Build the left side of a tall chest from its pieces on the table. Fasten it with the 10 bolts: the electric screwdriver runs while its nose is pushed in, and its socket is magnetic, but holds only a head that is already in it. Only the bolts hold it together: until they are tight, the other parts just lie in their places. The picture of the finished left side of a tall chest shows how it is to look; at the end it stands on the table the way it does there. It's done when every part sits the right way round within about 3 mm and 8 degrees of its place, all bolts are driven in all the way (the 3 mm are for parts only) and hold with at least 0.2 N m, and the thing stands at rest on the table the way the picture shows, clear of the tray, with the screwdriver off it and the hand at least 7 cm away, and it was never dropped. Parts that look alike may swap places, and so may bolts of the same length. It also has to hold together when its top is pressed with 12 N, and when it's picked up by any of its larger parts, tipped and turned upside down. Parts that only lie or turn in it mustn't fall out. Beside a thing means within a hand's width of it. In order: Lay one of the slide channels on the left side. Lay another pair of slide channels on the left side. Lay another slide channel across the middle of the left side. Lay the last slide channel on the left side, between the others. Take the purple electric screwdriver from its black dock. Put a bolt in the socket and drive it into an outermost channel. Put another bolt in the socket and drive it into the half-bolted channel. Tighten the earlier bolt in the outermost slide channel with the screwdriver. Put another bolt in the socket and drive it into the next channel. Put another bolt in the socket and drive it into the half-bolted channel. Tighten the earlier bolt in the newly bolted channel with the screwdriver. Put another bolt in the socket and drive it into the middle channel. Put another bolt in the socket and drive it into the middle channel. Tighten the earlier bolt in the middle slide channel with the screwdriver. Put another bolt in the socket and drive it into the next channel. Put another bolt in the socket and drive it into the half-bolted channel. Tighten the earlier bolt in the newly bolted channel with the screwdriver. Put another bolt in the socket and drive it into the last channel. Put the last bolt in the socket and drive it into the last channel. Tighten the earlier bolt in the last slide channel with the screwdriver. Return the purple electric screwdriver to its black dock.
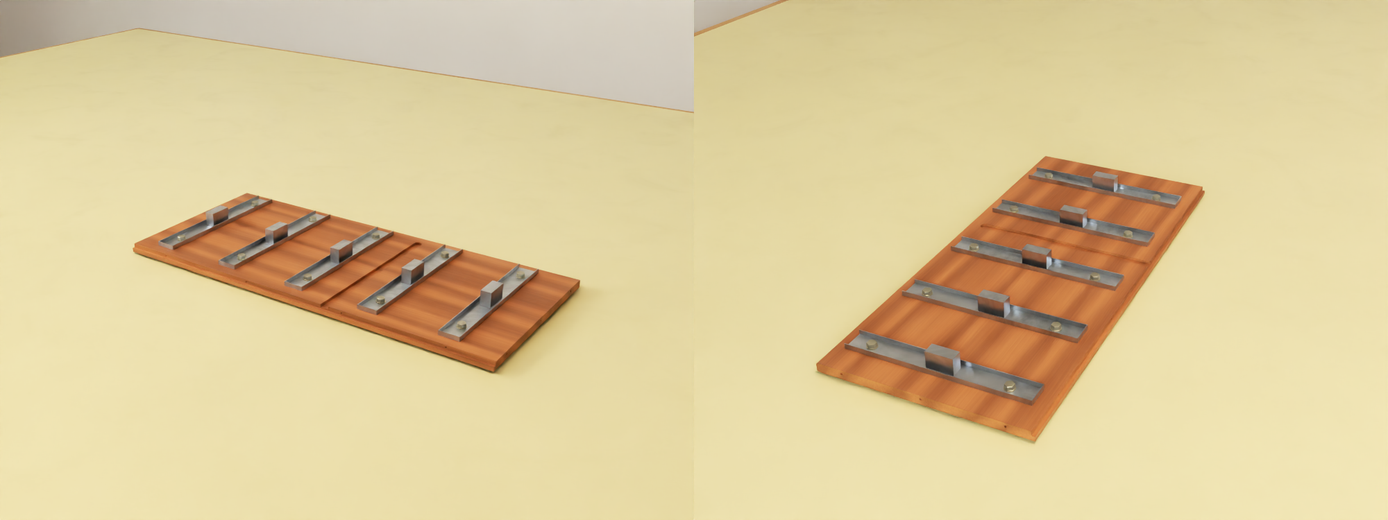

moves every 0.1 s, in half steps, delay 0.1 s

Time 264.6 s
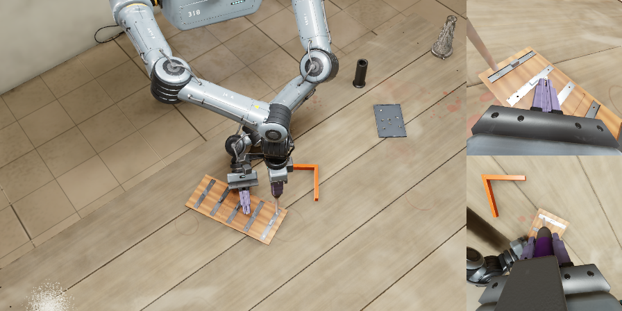C555 R508850468501600500514500401034e442755490 L484887468512558419401501486002e540796539

R499508502
R500504500
R500504500
hold
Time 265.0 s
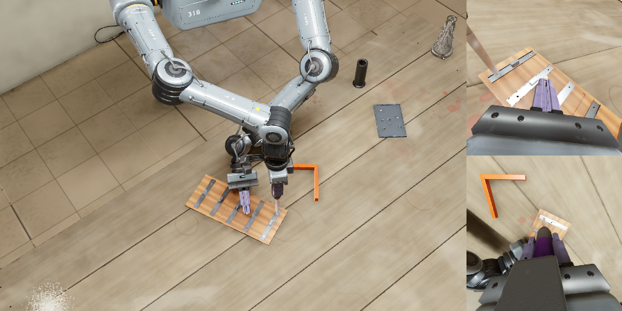C555 R508852468501600500515500401034e442756490 L484887468512558419401501486002e540796539

R500504500
R500504500
R500504500
R500504500
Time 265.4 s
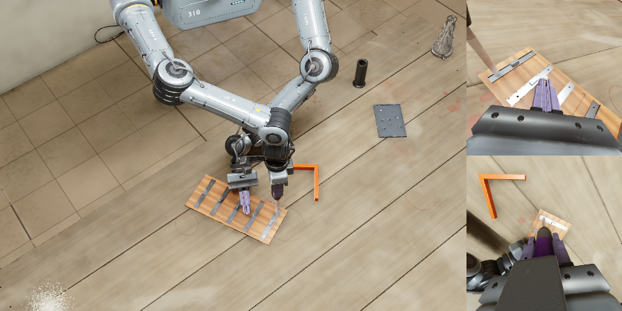C555 R508853468501600500515500401034e443756490 L484887468512558419401501486002e540796539

hold
R500506500
R500508500
hold
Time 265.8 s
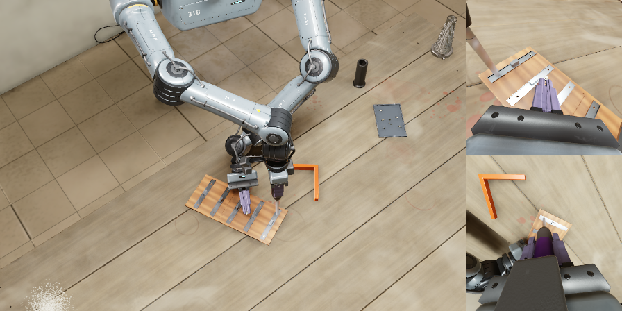C555 R508853468500600501515501401034e443757491 L484887468512558419401501486002e540796539

hold
hold
hold
R500506500
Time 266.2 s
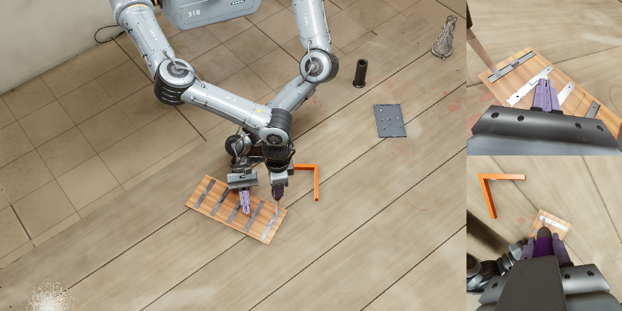C555 R508854468500600501515501401034e443757491 L484887468512558419401501486002e540796539

hold
hold
R499508502
hold
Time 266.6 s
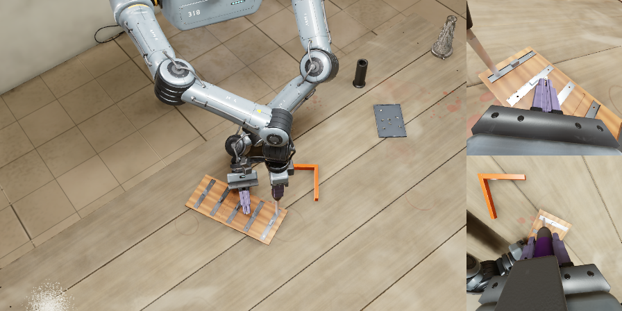C555 R508854468500600501515501401034e444757491 L484887468512558419401501486002e540796539

hold
R500506500501502498500
hold
hold
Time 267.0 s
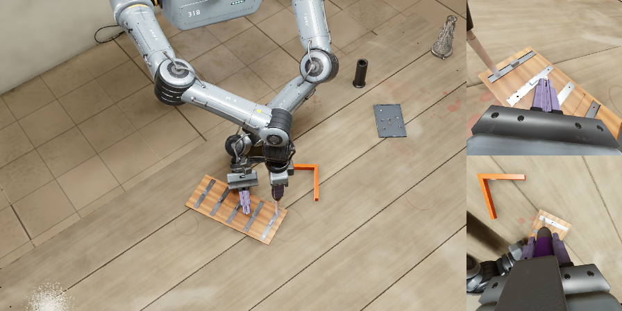C555 R508854468500600501514501401034e443757491 L484887468512558419401501486002e540796539

hold
R500508500
hold
hold
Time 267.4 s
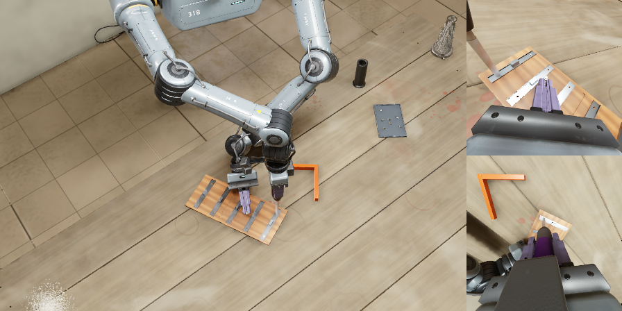C555 R508854468500600501514501401034e444757491 L484887468512558419401501486002e540796539

hold
hold
hold
hold
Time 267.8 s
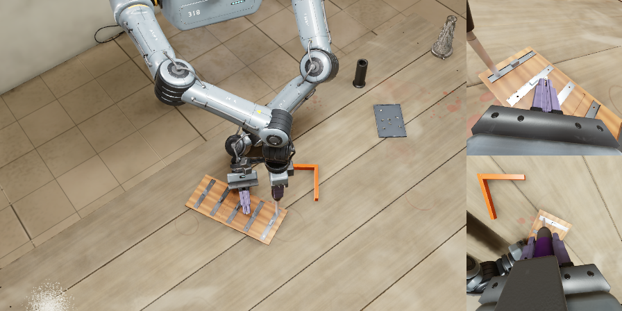C555 R508854468500600501514501401034e444757491 L484887468512558419401501486002e540796539

hold
hold
hold
hold
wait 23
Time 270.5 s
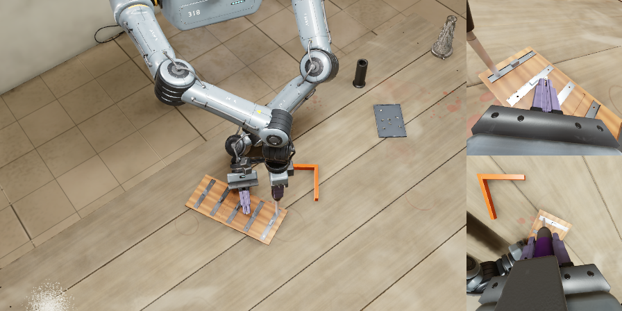C555 R508854468500600501514501401034e444757491 L484887468512558419401501486002e540796539

hold
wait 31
R499502502500496500500
R499500502500492500500
R499492502501492498500
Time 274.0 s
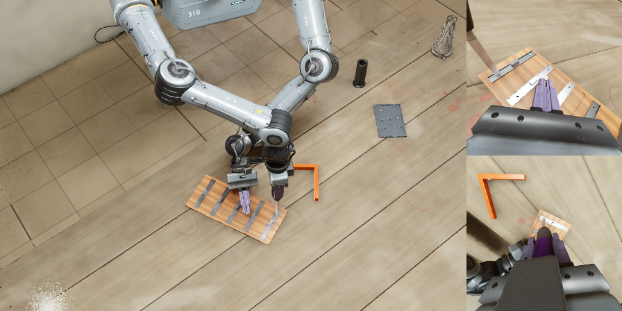C555 R508854468500600501516501401034e444757491 L484887468512558419401501486002e541796539

R498482499
R500464500500500500500e494470492
R501448498500504500500e496450493 L502504501
R502436501500504500500e495438494 L502496501
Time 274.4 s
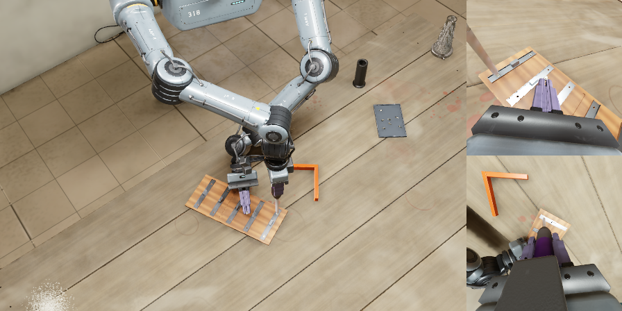C555 R508848468501600501518500402034e442750489 L484887468512558419401501486002e541796539

R500430500500506500500e495436494 L504484501
R500444500 L524474505e535484496
R501460498500502500500e496474499 L543470509502500501500
R499482502 L568478518504500501500e574474506
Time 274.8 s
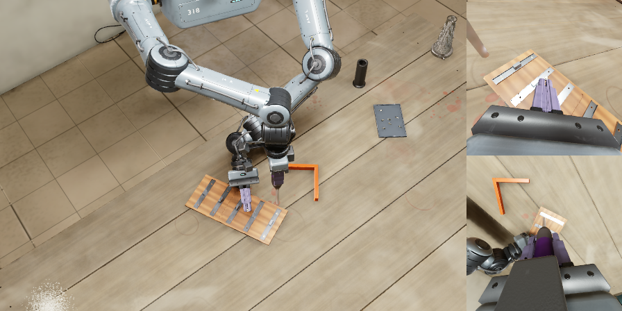C555 R507835468500600501515501401034e441741488 L489883469512559420401502487002e547792538

Re502490501 L580480518504500501500
L576488517504500501500e569476513
Re502496501 L560488508504500501500
L540494500e535490509
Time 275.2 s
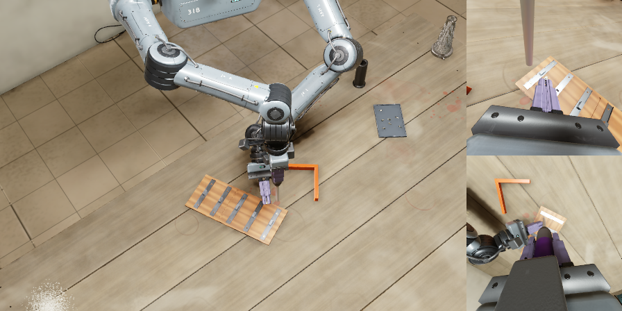C555 R508834468501600500515500401034e441741488 L503880472511561421401501487002e562785541

Re502494501 L521490486
L510496488e511504503
Re500494500
hold
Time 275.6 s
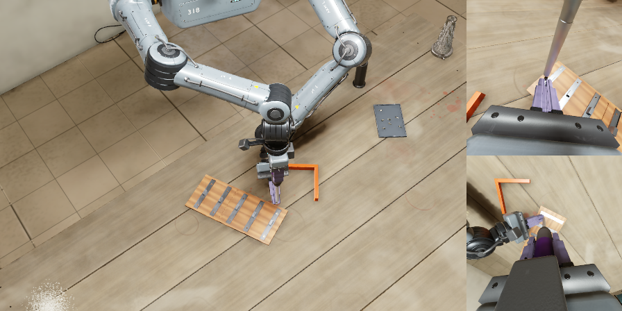C555 R508834468501600500514500401034e441741488 L508878470511562422401501487002e564785542

L499496498
hold
hold
hold
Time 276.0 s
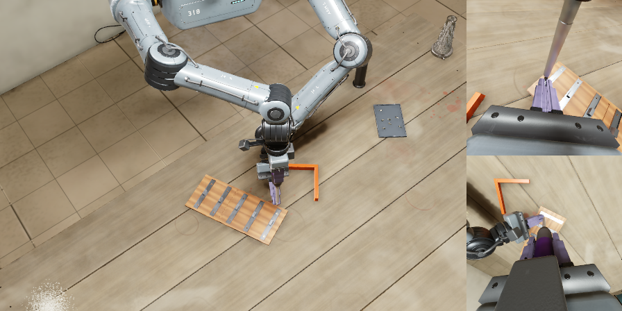C555 R508834468501600501515500401034e441740488 L508878470511561422401501487002e564784541

hold
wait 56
L502496501
L502494501
L502492501
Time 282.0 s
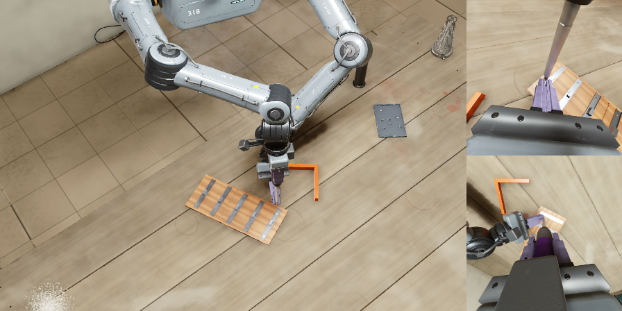C555 R508834468501600500515500401034e441740488 L508877471511561422401501487002e564784541

L500492500
L501494498
L501494498
L500494500
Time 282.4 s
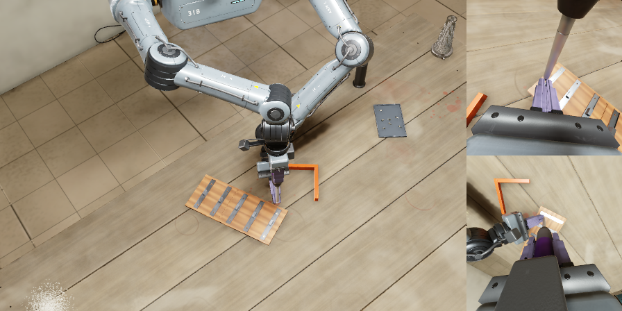C555 R508834468501600500515500401034e441740488 L508875470511561422401501487002e565783542

L500496500
hold
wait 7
R500500500500498500500
R500500500500468500500 L500498500
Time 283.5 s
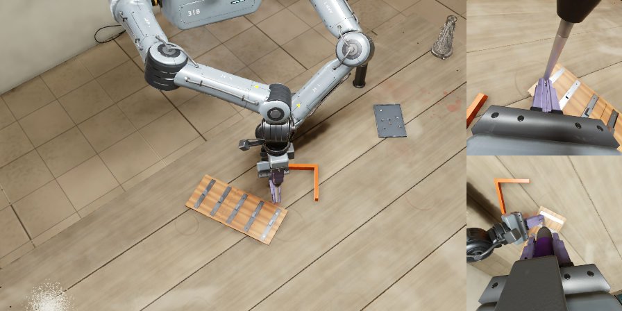C555 R508834468501600501515500401034e441740488 L508875470511562422401501487002e565783542

R500500500500430500500 L500496500
R500498500500410500500
R500500500500406500500e510470507
R500500500498406499500
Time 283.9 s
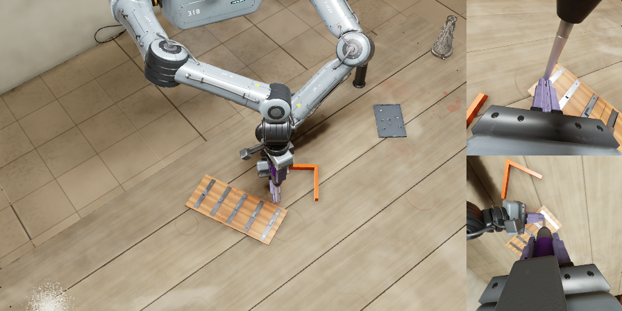C555 R508834468500600501564501423034e442735489 L508875471511562422401501487001e565783542

R500500500498406499500
R500500500500406500500 L500498500
R502498499500406500500
R500498500498406499500
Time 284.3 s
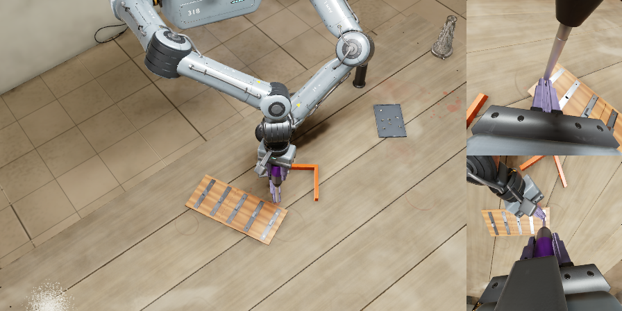C555 R508834468500600501599500485034e444730491 L508875470511562422401501487002e565783542

R500498500498408499500
R500498500500438500500e505492506
R501498498500478500500
hold
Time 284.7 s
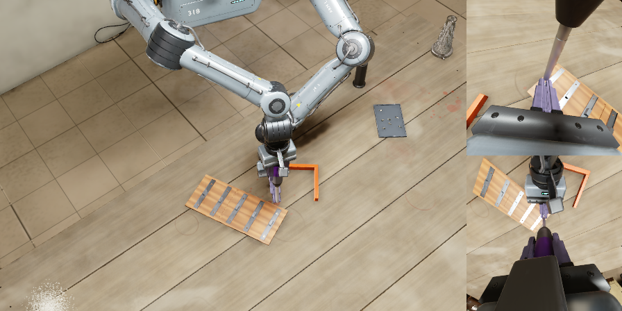C555 R508834469499600500592500539034e445728492 L508875470511562422401501487001e566783542

R501498498
hold
hold
hold
hold
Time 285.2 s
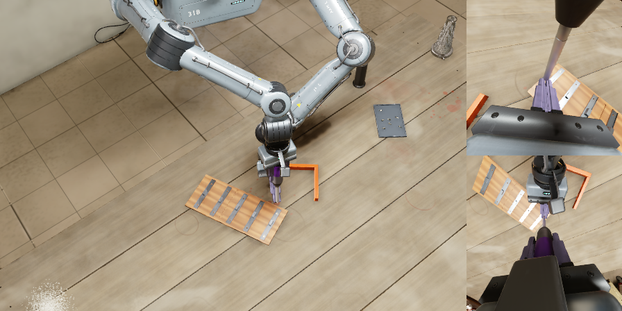C555 R508834469500600501592500539034e445728492 L508874470511562422401501487001e566783542

hold
hold
L500498500
hold
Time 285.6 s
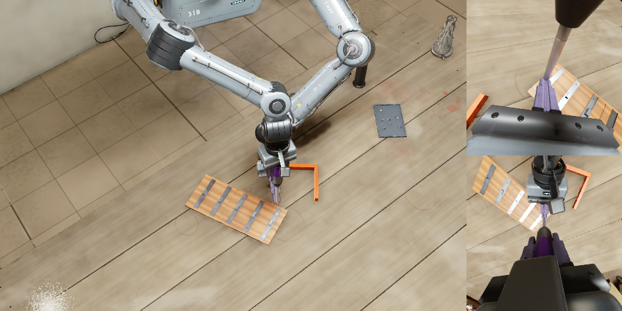C555 R508834469500600500592500539034e445728492 L508874470511562422401501487000e566783542

hold
hold
hold
hold
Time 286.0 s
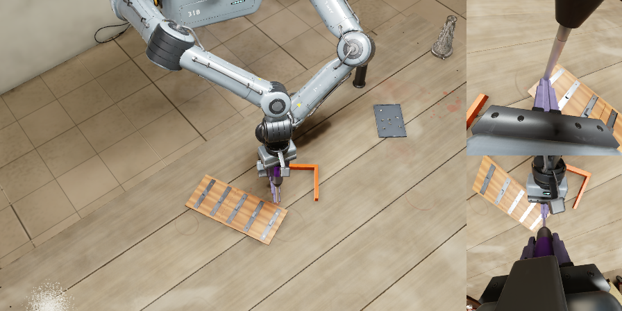C555 R508834469500600501592500539033e445728492 L508874470511562422401501487000e566783542

hold
hold
R500500500 L500500500
R500498500
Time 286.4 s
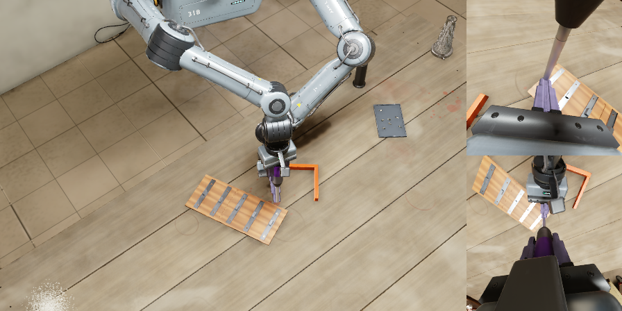C555 R508834469500600500592500539034e445728492 L508874470511562422401501487000e566783542

hold
hold
hold
hold
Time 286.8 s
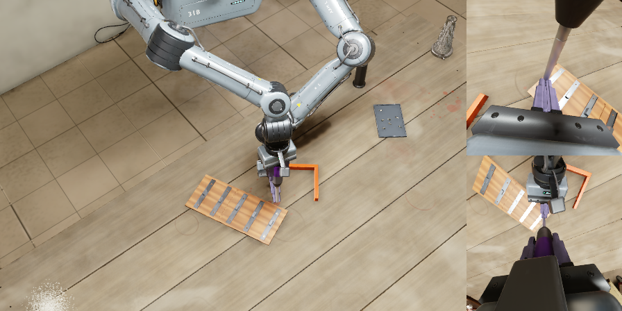C555 R508834469500600500592500539034e445728492 L508874470511561422401501487000e566783542

hold
hold
hold
hold
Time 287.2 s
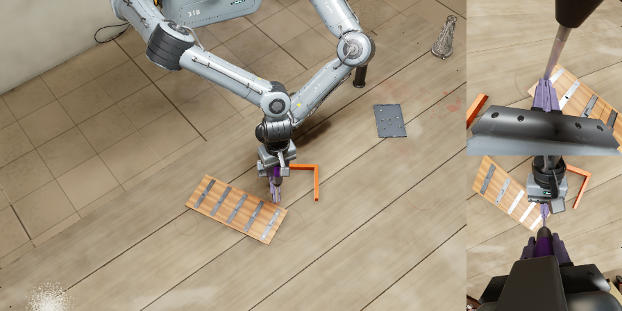C555 R508834469500600500592500539034e445728492 L508874471511561422401501487001e566783542

hold
hold
hold
hold
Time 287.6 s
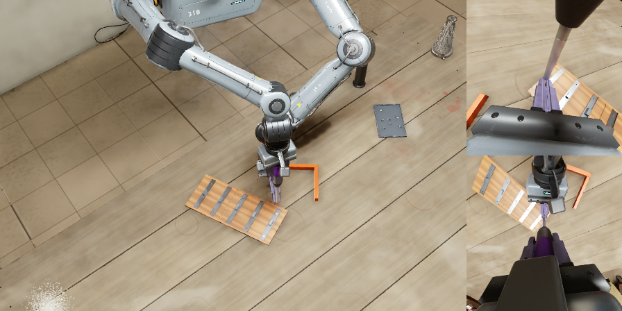C555 R508834469500600500592500539034e445728492 L508874471511562422401501487001e566783542

hold
hold
hold
hold
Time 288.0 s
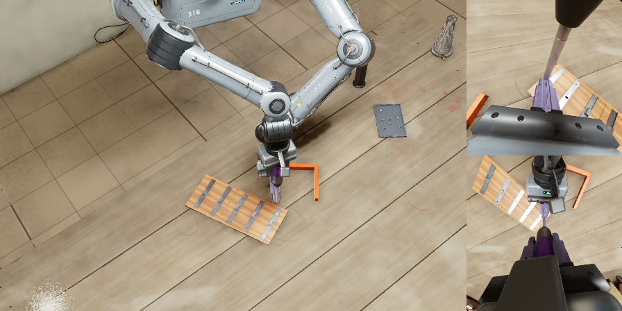C555 R508834469500600500592500539034e445728492 L508874471511562422401501487001e566783542

hold
hold
hold
hold
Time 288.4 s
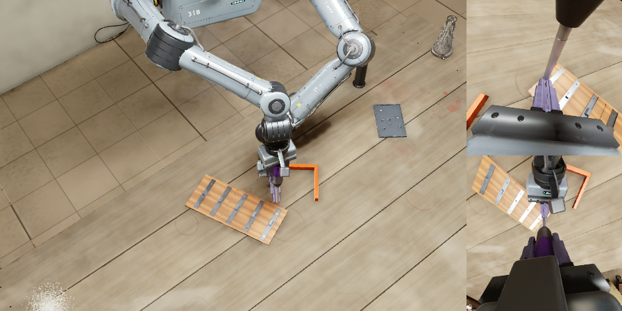C555 R508834469500600500592500539034e445728492 L508874470511562422401501487001e566783542

hold
hold
hold
hold
hold
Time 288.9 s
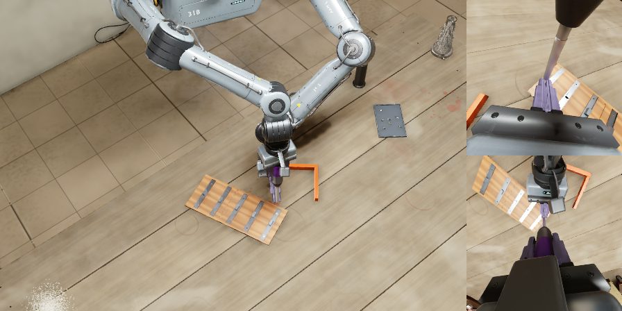C555 R508834469500600500592500539034e445728492 L508874471511562422401501487001e566783542

hold
hold
hold
hold
L501500498500500500515
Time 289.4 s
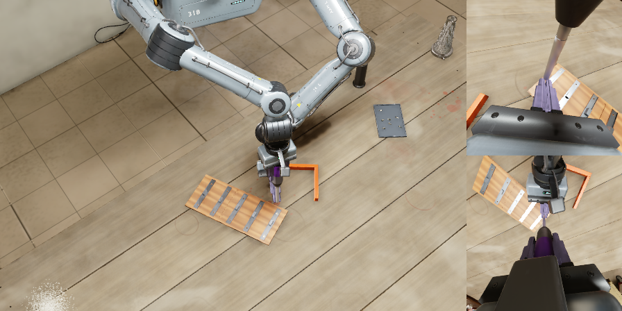C555 R508834469500600500592500539034e445728492 L508874471511562422401501487001e566783542

L501500498500500500509
L500500500
hold
hold
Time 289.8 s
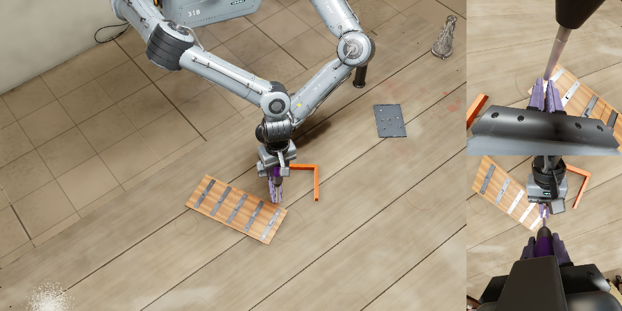C555 R508834469500600501592500539034e445728492 L508874470511562422401501487016e566783542

L500498508
L497498522
L504498543500494506500
L513498560501484517500
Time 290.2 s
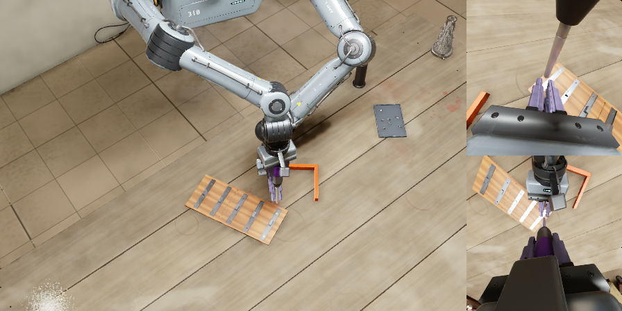C555 R508834469500600500592500539034e445728492 L508874476511562422401499485010e568783543

R499500502500508500500 L538500568502466534500
R495502503500518500500 L562504565502450549500
R490506505500540500500 L577504563502440557500
R485508508500562500500 L582504560501434559500
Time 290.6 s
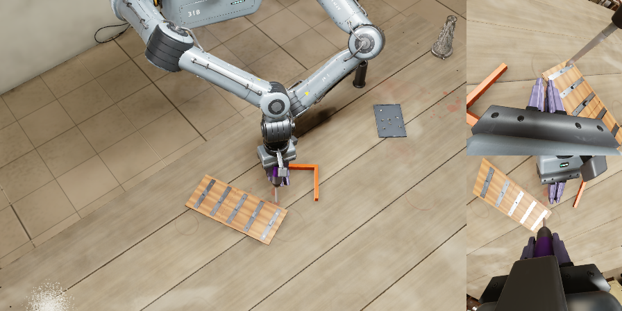C555 R507835469500600500597500523034e443729491 L520874490515568429418468452010e581786558

R480512511500576500500 L583504559499432558500
R478514512502586501500 L583504559498430556500
R475514513502592501500e470528482 L584504559496428553500
R475514513500592500500 L583504559497426551500
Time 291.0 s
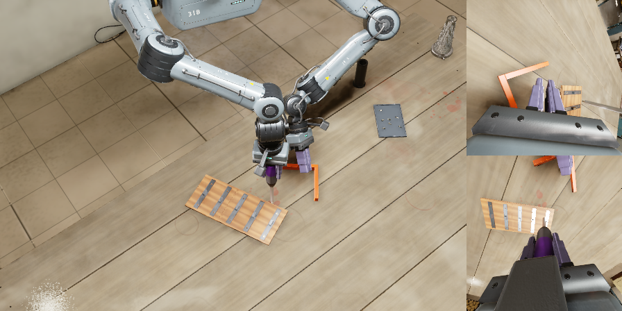C555 R502838472500600501591500459034e436735487 L539875504520576438475443422010e592787583

R476514511500592500500 L583504559495426551500e532486587
R475516513502592501500e470532489 L584504561494424548500
R479512513502584501500 L586502562494422546500e522470572
R486510506500570500500e479520494 L584502559493420544500
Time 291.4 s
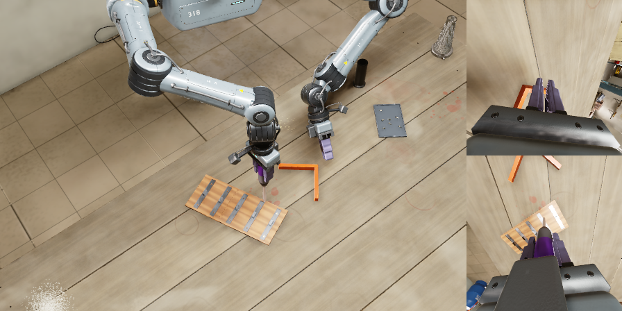C555 R497841474501600500551500414034e429742484 L555876516523582447536442427010e598781601

R485524508502554501500 L581506562492420539500
R490530505502538501500 L582502560492418539500
R495534503500522500500 L583502559491418537500
R498528499 L584504561490416534500e509452532
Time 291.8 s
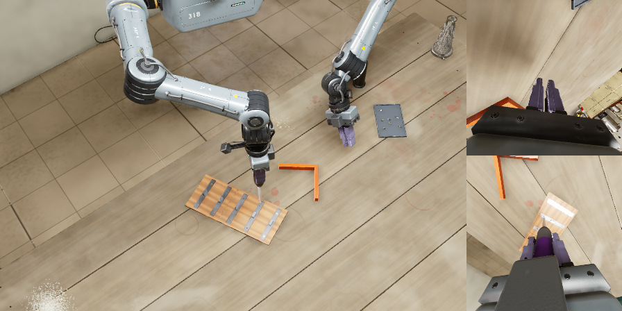C555 R494847475500600501516501401034e427749483 L574877529527587458586459469010e602774612

R498516499 L582504560488414532500
L583502559487414528500
R500500500 L582504560488414526500
L582502560487414523500
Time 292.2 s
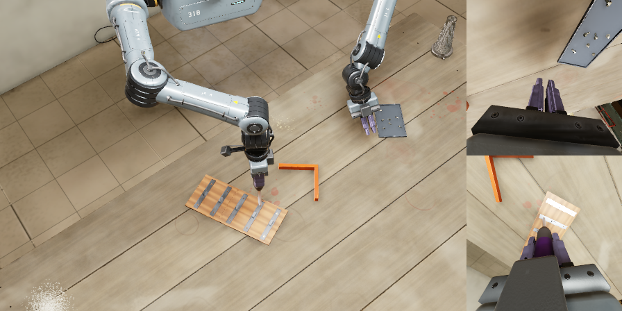C555 R494850475501600501514500401034e427749484 L593877542530590469592481533010e603764618

L577502555486420519500
L568506550487428515500
L550522536490446512500
L532540524494464506500
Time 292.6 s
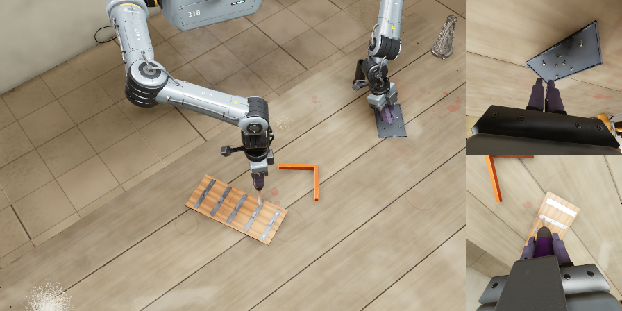C555 R494850475501600501514500401034e427749484 L609879554533592478560497580010e604760621

R500498500 L515540513497482503500
L503530503
L500518500
L500506500500500500500
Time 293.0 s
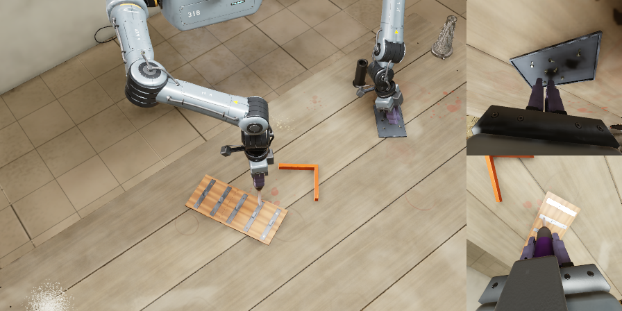C555 R494850475501600500514500401034e427749484 L612887556533592480550501587010e603764620

hold
hold
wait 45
R500502500 L501504498
R502504501 L501506498
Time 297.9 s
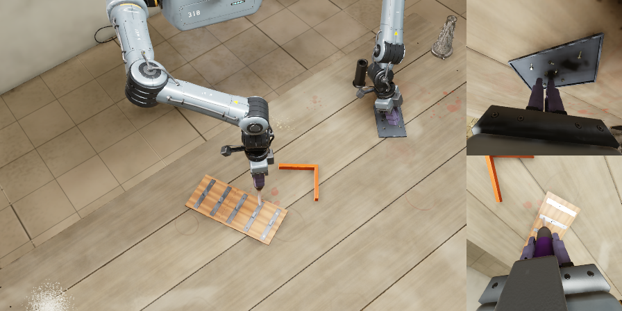C555 R494850475501600500514500401034e427750484 L612887556533592480550501587010e603765619

R500504500 L500508500
R500502500 L500510500
L500510500
R501500498 L501506498
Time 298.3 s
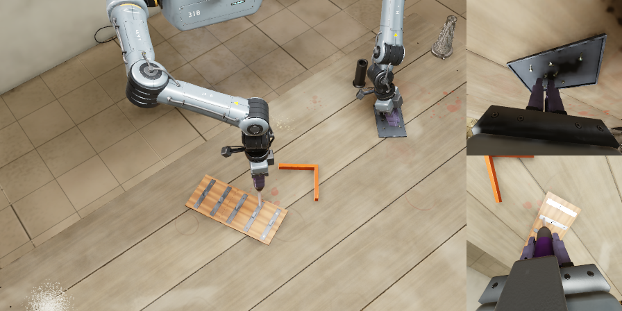C555 R494852475501600501514500401034e428750484 L612889556533592480550501587010e603766619

hold
R502498501
L500500500
R499498502
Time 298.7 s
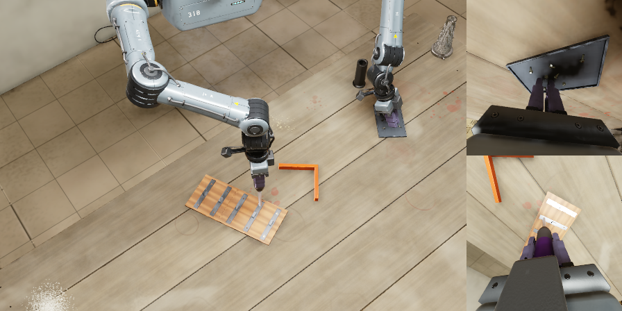C555 R494852475501600501514500401034e428750484 L612889556533592480550501587010e603767619

R500500500
hold
hold
hold
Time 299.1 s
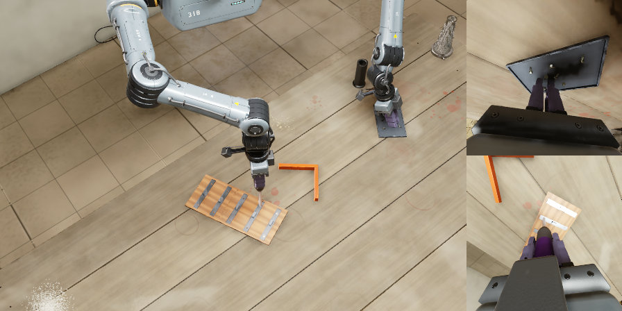C555 R494852475501600501514500401034e428751484 L613890556533592480550501587010e603767619

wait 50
R500500500 L500502500
R498502499 L500504500
L500504500
R498500499 L500504500
